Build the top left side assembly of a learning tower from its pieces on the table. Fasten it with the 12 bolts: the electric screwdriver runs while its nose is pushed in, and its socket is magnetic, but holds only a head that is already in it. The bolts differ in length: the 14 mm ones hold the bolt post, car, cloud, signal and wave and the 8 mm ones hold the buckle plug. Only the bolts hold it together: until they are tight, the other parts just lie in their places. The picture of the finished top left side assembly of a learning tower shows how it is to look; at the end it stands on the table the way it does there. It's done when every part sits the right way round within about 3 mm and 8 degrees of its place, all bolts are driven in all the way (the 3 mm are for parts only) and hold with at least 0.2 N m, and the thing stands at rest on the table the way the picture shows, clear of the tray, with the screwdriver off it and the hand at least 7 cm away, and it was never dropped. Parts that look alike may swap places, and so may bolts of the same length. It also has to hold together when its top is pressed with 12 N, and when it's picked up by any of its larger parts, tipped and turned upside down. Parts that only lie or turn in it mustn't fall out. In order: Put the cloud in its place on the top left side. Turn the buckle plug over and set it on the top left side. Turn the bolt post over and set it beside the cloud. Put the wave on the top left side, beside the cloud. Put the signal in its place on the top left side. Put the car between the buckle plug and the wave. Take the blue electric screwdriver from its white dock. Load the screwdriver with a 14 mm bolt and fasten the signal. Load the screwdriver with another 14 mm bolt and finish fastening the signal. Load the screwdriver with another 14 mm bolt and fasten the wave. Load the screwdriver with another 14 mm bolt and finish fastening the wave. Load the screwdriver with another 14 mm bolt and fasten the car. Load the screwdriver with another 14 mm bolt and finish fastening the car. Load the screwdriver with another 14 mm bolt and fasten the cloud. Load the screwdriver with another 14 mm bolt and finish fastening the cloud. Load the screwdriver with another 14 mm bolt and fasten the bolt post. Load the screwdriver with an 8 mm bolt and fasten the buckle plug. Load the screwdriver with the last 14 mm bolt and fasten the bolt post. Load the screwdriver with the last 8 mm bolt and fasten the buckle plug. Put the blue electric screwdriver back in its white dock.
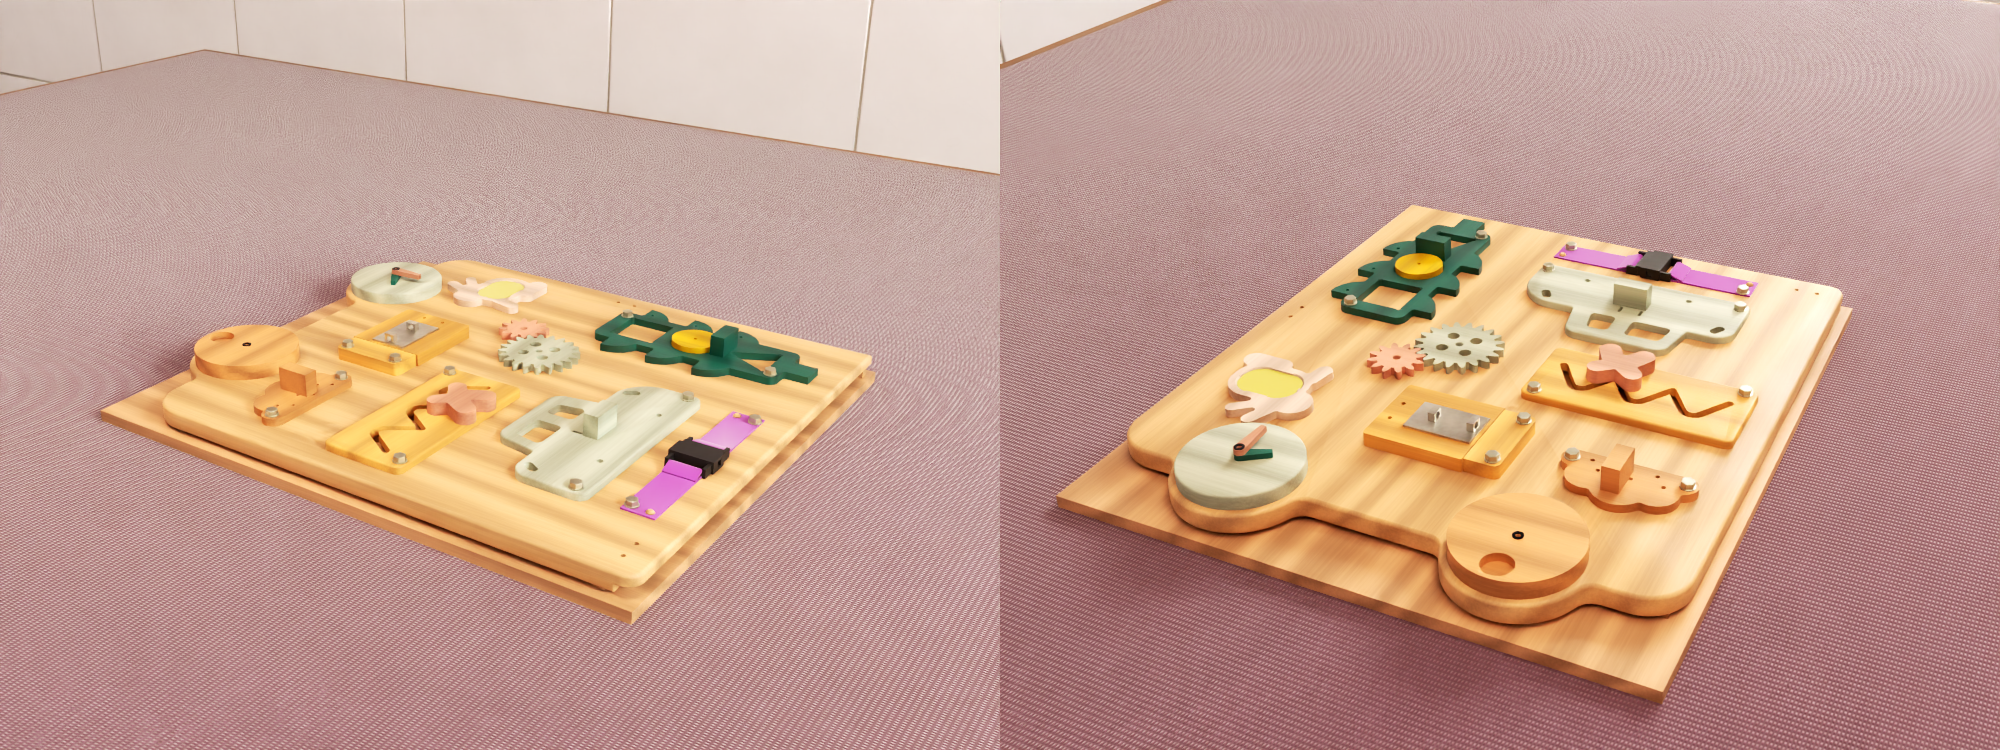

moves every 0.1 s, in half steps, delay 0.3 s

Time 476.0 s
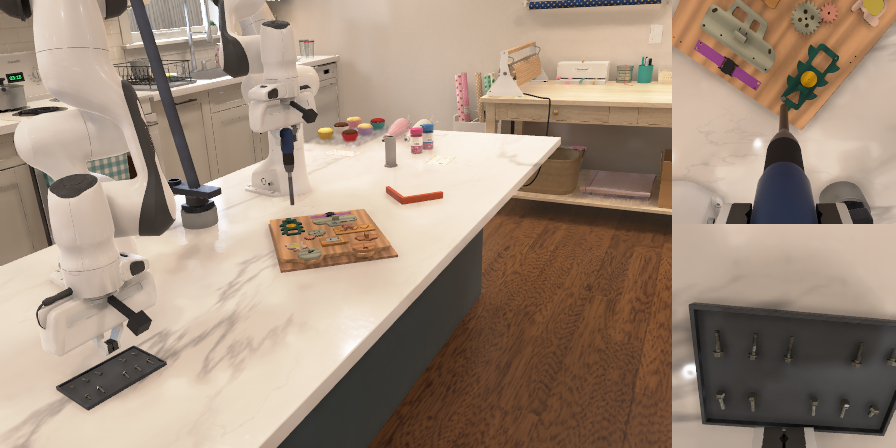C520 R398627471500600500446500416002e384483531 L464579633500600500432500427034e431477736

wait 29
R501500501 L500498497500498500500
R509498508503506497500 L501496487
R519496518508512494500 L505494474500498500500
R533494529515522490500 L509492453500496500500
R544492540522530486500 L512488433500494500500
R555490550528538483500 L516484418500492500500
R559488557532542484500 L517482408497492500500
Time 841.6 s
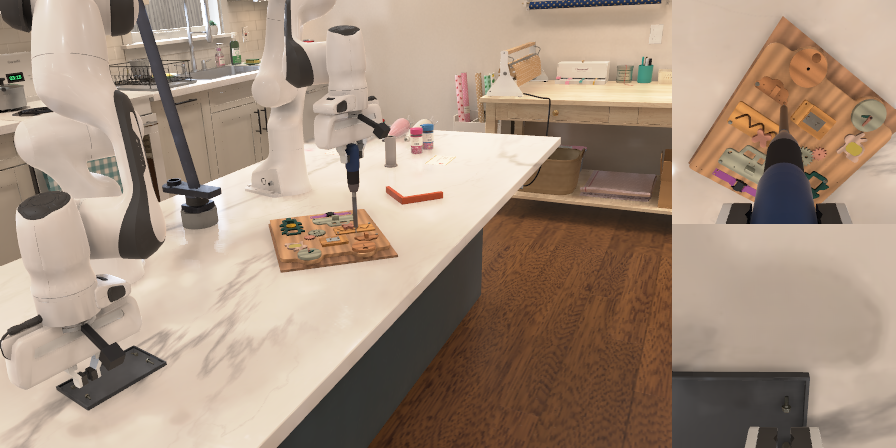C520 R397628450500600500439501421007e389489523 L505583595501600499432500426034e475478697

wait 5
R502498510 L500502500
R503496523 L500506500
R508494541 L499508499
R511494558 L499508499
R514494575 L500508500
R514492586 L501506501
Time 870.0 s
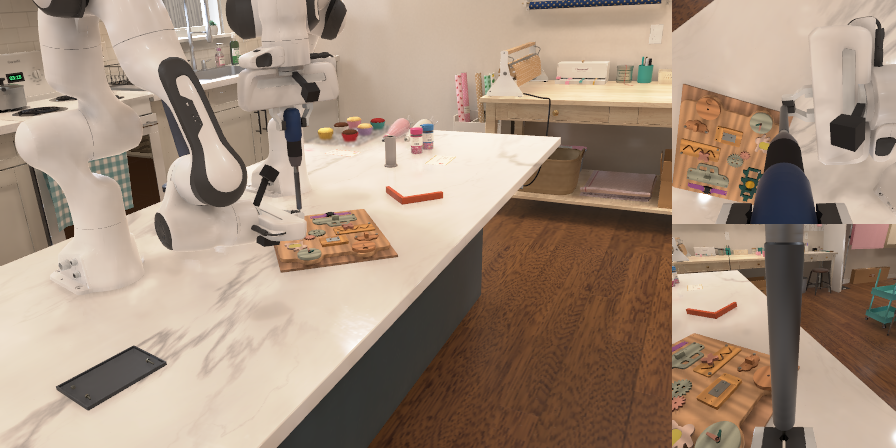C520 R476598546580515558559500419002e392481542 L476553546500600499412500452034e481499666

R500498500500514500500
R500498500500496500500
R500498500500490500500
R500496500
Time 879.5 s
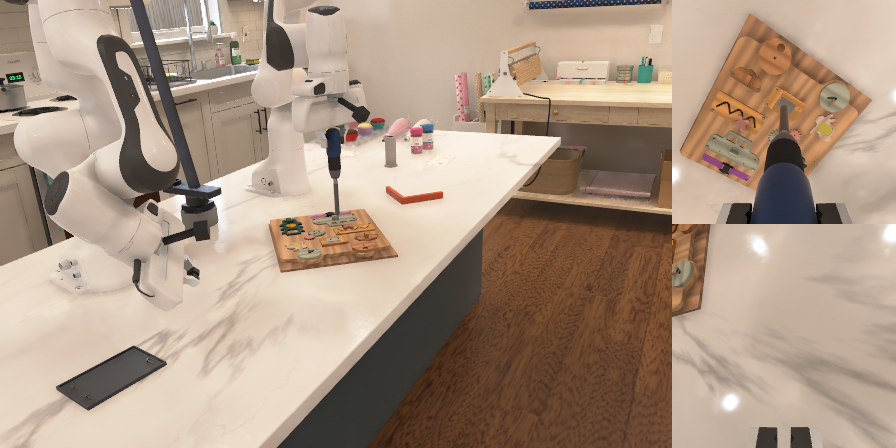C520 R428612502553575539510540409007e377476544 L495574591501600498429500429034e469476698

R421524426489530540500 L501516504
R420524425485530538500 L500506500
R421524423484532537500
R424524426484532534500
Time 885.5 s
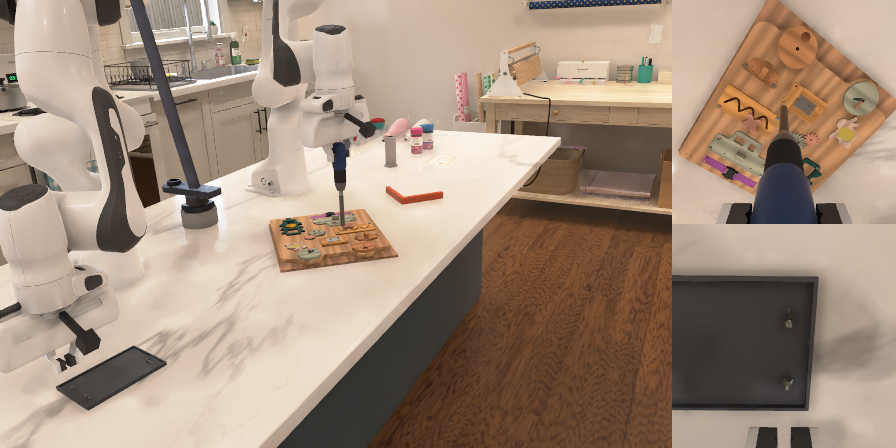C520 R384627461500600500439500421007e383485526 L498582597501600499432500427034e469476699

hold
hold
hold
hold
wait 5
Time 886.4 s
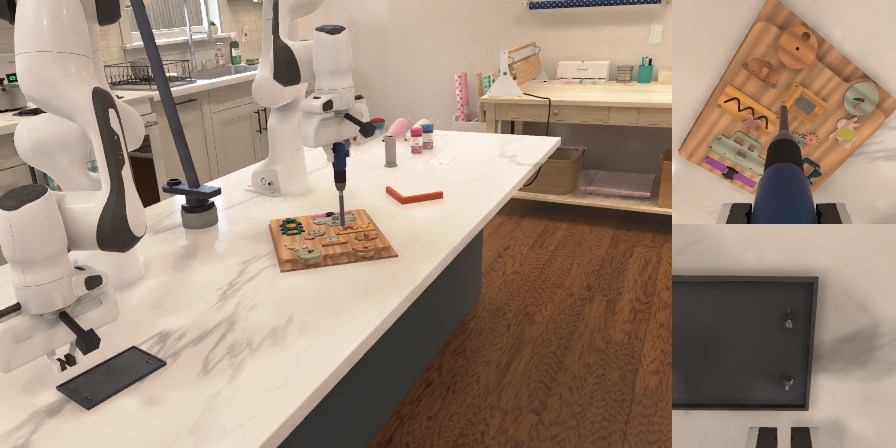C520 R384627461500600500439500421007e383485526 L498582597501600499432500427034e469476699

hold
hold
hold
hold
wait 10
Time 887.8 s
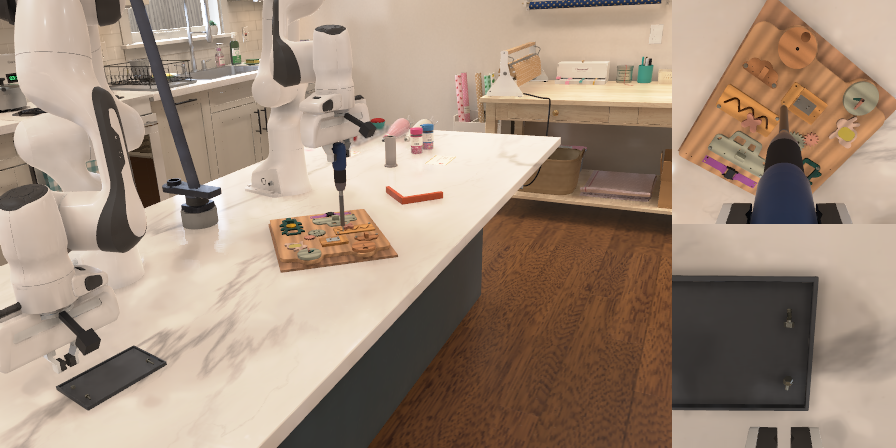C520 R384627461500600500439500421007e383485526 L498582597501600499432500427034e469476699

hold
hold
hold
hold
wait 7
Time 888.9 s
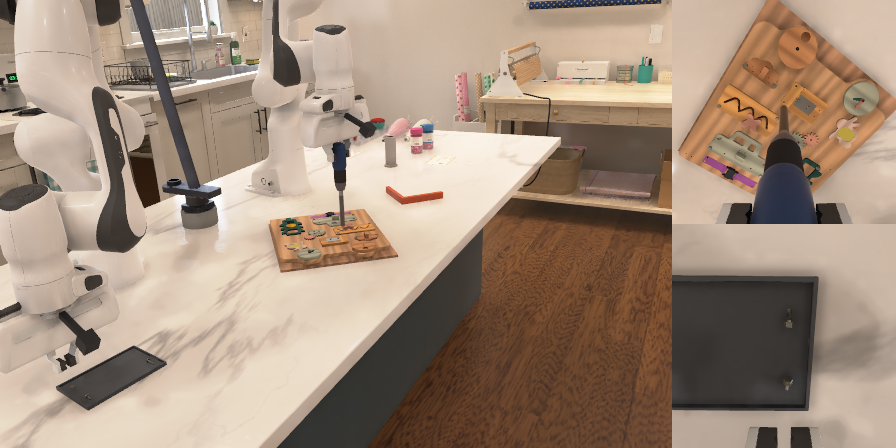C520 R384627461500600500439500421007e383485526 L498582597501600499432500427034e469476699

hold
hold
hold
hold
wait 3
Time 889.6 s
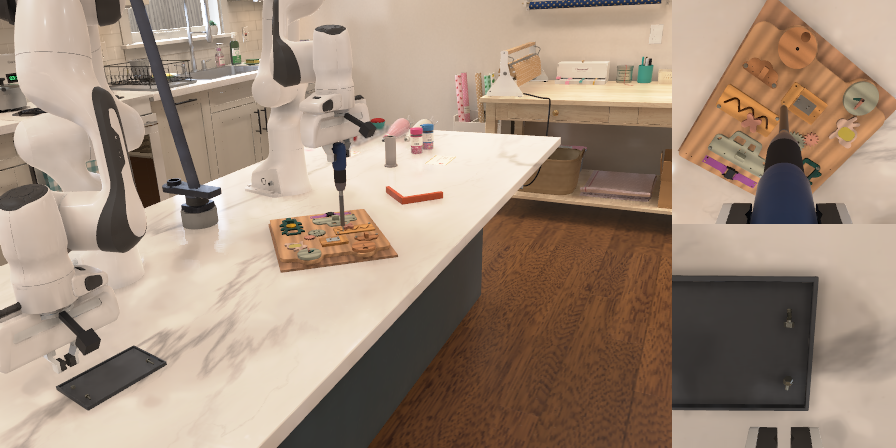C520 R384627461500600500439500421007e383485526 L498582597501600499432500427034e469476699

hold
R500504500499502501500 L501500499
R500512500494502506500 L501504499
R499520499490500507500 L500508500
R499528499486498512500 L500510500
R499530499486500512500 L500508500
R501524501490500507500 L500506500
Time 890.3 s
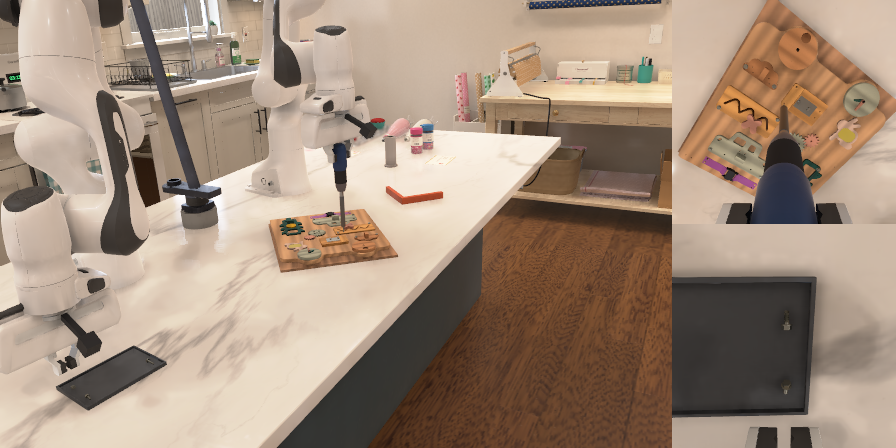C520 R384629461498600497438497421007e384485526 L498583597501600499432500427034e470476699

R499516499494500503500 L500504500
R500510500 L500504500
R500506500 L500504500
hold
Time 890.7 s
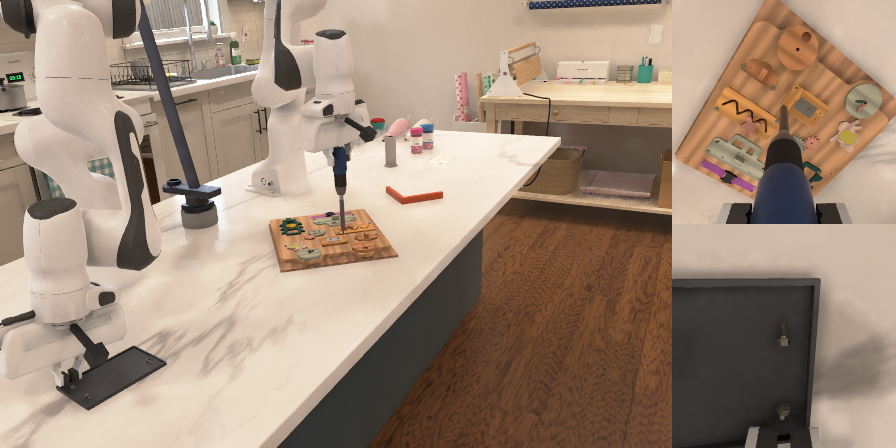C520 R384634460492599489439486422007e390490522 L498585597501600499432500427034e471477698

R499502501500500500503 L500500500
R501502501500500500503
R503502503500500500503
R503502503500500500496
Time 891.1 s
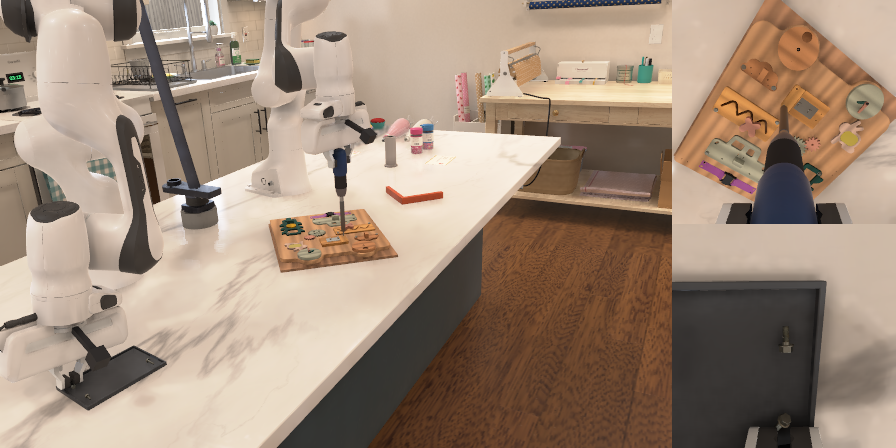C520 R384635460491599489439486422007e390491521 L498586597501600499432500427034e472477698

hold
R501500501501500499500
R499500501506500497506
R500500500511500491500
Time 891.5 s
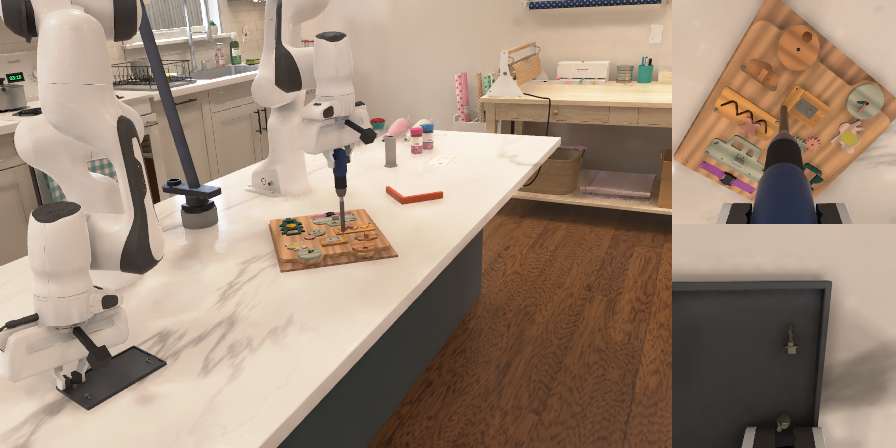C520 R384636461491599488439486422004e390491521 L498586597501600499432500427034e472477698

R500500500514500488500
R500500500514500488500
R501500499510500493500
hold
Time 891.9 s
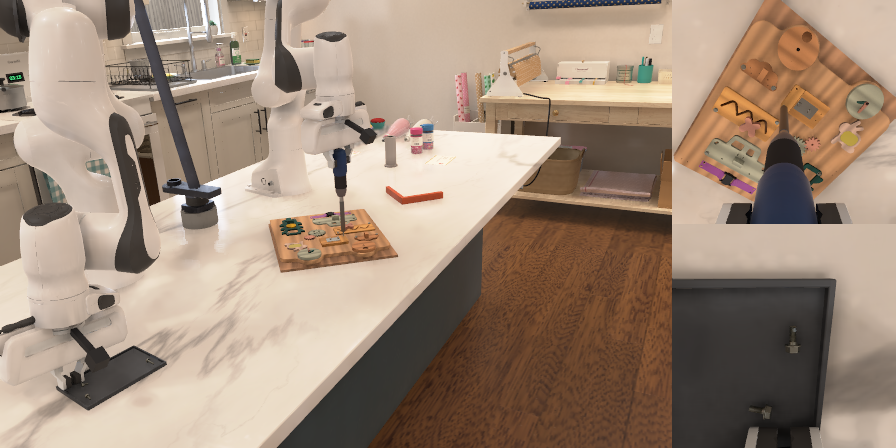C520 R384636461495600494438492422007e388491520 L498586597501600499432500427034e472477698

R500500500501500499500
hold
hold
hold
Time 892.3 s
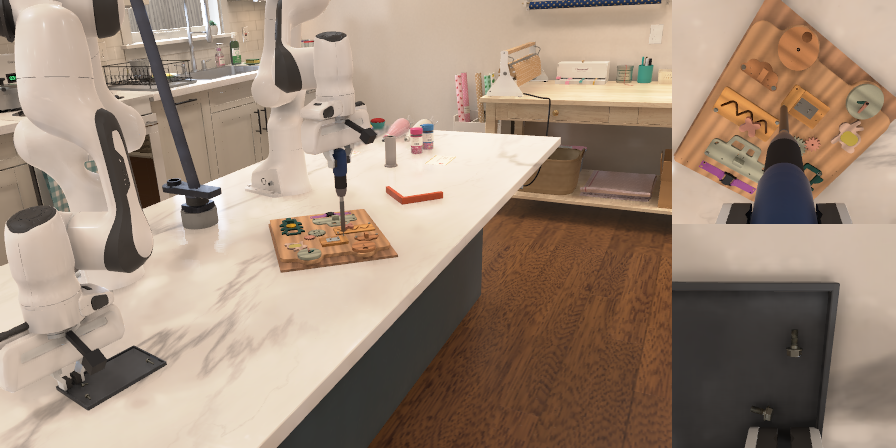C520 R384636461500600500439500421007e384490519 L498586597501600499432500427034e472477698

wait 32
R500500500500500500503
L500502500
R500498500 L501504499
L500506500
L500508500
R500498500 L500510500
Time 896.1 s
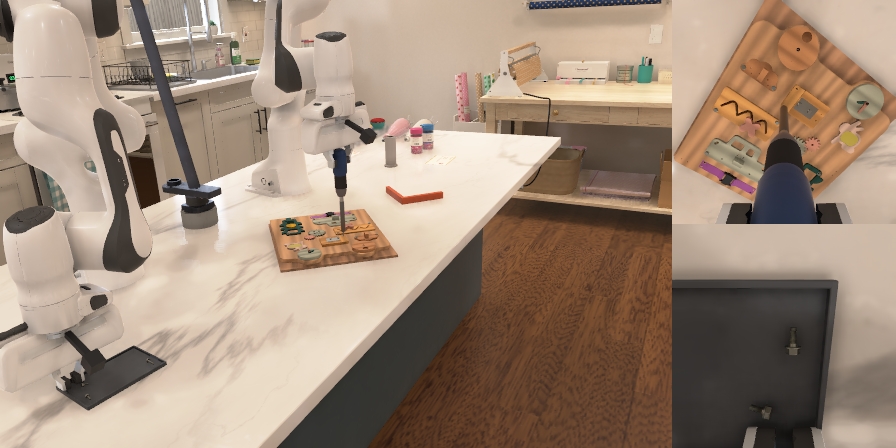C520 R384636461500600500438500421010e383490519 L498586597501600499432500427034e472477698

R500494500 L500510500
R500488500 L500510500
R500484500 L501512501
R501480499 L501512501
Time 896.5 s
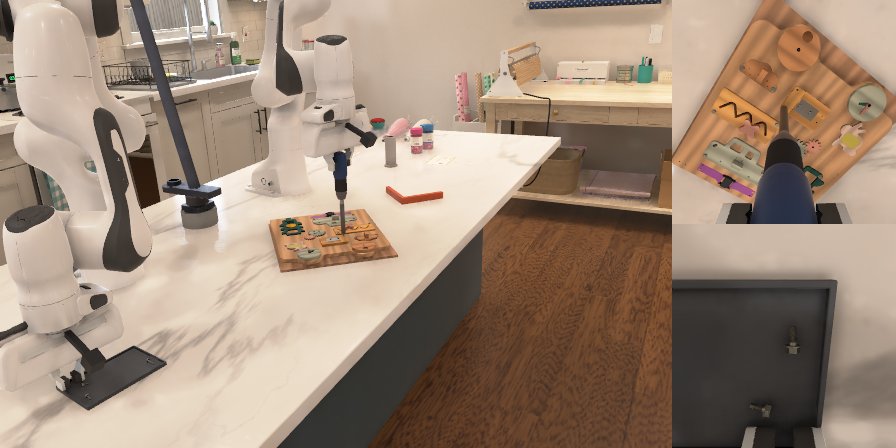C520 R384636461500600500438500421010e383490519 L498588596501600499432500427034e474478697

R500476500
R499476501
R500480500
R499486499 L500510503
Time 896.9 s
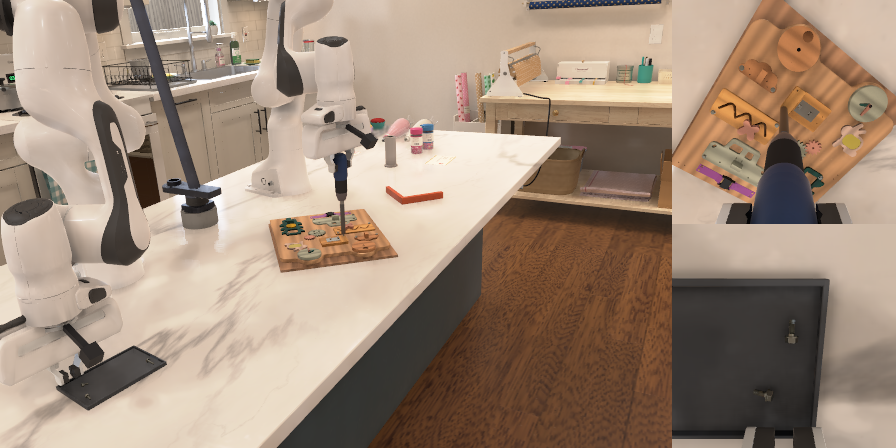C520 R384632461500600500438500421010e383488522 L498589596500600500432500427034e475478696

R501490499
hold
hold
hold
